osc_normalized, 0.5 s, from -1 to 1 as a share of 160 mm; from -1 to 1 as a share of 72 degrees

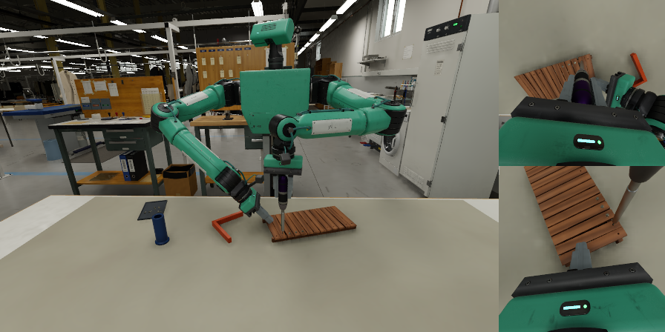R 558 23 37, -7 67 -74, 99 11 1, 0. L 623 76 175, 0 0 -100, -6 -100 0, 29. Base. Camera 1316 118 515, -92 -20 -33, -19 98 -4

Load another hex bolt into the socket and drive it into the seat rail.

[0.000, 0.000, 0.000, 0.000, 0.000, 0.000, 0.94, 0.005, -0.001, -0.024, 0.000, 0.000, 0.000, 0.99, 0.000, 0.000, 0.000]
